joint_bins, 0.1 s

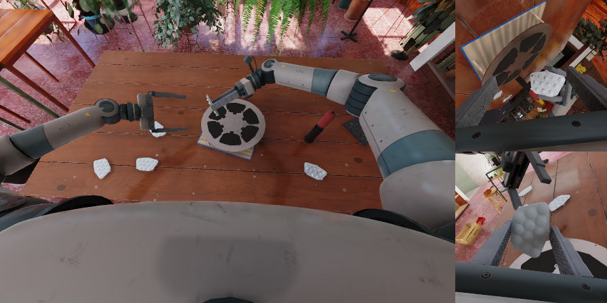R joints 70 22 -94 71 -28 58 -60, 586 83 178, -37 86 -36, 81 11 -58, 66. L joints 30 65 -55 109 -54 30 -114, 550 210 160, 34 -86 -39, 80 4 59, 120. Torso joints 766. Base. Camera 117 5 709, 43 2 -90, 5 -100 0

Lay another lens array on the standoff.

138 124 118 131 116 123 124 111 142 128 120 127 104 146 143 176 128 128 128 128
